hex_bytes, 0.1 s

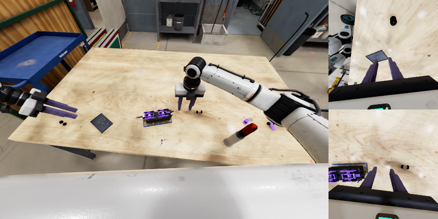R 115 507 353, 0 100 1, 100 0 -1, 49. L -471 483 303, 53 84 14, -47 15 87, 38. Base. Head -2 56. Camera 581, 0 83 56, 100 0 0

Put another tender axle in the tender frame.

7FB8068107F37F27EB9E78F585379E7917BC808B36800800800800800
